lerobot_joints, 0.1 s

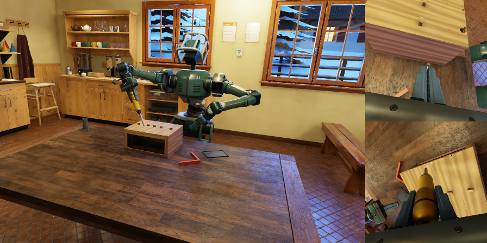R joints 112 47 -104 79 -56 78 42, 544 -216 1099, 8 44 -89, -20 -87 -45, 31. L joints 77 56 -89 101 -56 59 -63, 431 129 942, -13 -71 -69, -99 10 9, 2. Torso joints 400. Base. Camera 1799 503 1369, -92 -29 -27, -32 95 5
{"right_j1.pos": 111.8, "right_j2.pos": 47.2, "right_j3.pos": -104.1, "right_j4.pos": 79.1, "right_j5.pos": -55.7, "right_j6.pos": 77.6, "right_j7.pos": 41.7, "right_grip.pos": 28, "left_j1.pos": 76.8, "left_j2.pos": 55.8, "left_j3.pos": -88.8, "left_j4.pos": 100.6, "left_j5.pos": -55.9, "left_j6.pos": 59.5, "left_j7.pos": -63.5, "left_grip.pos": 2, "t1.pos": 400.4, "forward.pos": 0.0, "left.pos": 0.0, "turn_left.pos": 0.0}

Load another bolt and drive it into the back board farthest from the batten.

{"right_j1.pos": 114.4, "right_j2.pos": 46.5, "right_j3.pos": -103.4, "right_j4.pos": 86.7, "right_j5.pos": -56.0, "right_j6.pos": 75.5, "right_j7.pos": 49.8, "right_grip.pos": 0, "left_j1.pos": 76.2, "left_j2.pos": 53.2, "left_j3.pos": -87.3, "left_j4.pos": 98.7, "left_j5.pos": -51.4, "left_j6.pos": 58.0, "left_j7.pos": -69.9, "left_grip.pos": 0, "t1.pos": 400.0, "forward.pos": -0.1, "left.pos": -0.2, "turn_left.pos": 0.0}
